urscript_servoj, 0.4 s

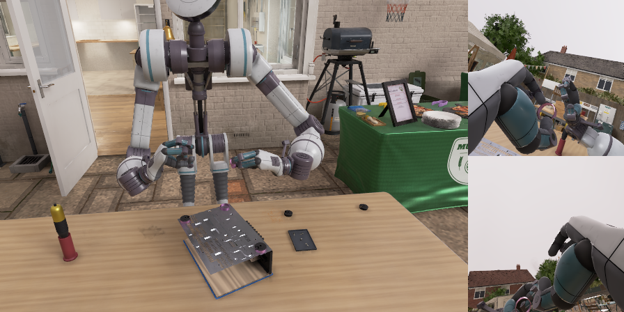R joints 11 13 -5 107 131 -56 -54, 532 -36 359, 0 100 0, 50 0 87, 29, tips 24 24 133, 25 92 135, 9 54 92. L joints 21 43 -24 104 142 -49 -41, 530 95 308, -26 -93 -25, -72 36 -60, 16, tips 24 -32 134, 26 -82 135, 9 -55 78. Torso joints 559. Base. Camera 1485 -25 782, -90 12 -42, 13 99 -1
servoj([0.1974, 0.2320, -0.0927, 1.8679, 2.2823, -0.9730, -0.9380]) # right
rq_move(194) # right
set_thumb([0.024, 0.024, 0.133]) # right
set_index([0.025, 0.092, 0.135]) # right
set_middle([0.009, 0.054, 0.092]) # right
servoj([0.3593, 0.7481, -0.4241, 1.8211, 2.4802, -0.8617, -0.7117]) # left
rq_move(220) # left
set_thumb([0.024, -0.032, 0.134]) # left
set_index([0.026, -0.082, 0.135]) # left
set_middle([0.009, -0.055, 0.078]) # left
set_torso([0.559])
set_base([0.000, 0.000, 0.0000])

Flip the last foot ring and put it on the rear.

servoj([0.1997, 0.2328, -0.0925, 1.8714, 2.2817, -0.9712, -0.9362]) # right
rq_move(193) # right
set_index([0.024, 0.092, 0.135]) # right
set_middle([0.009, 0.054, 0.093]) # right
servoj([0.2930, 0.6690, -0.3866, 1.9141, 2.4488, -0.7041, -0.6853]) # left
rq_move(251) # left
set_thumb([0.023, -0.036, 0.132]) # left
set_index([0.027, -0.075, 0.133]) # left
set_middle([0.009, -0.056, 0.079]) # left
set_torso([0.558])
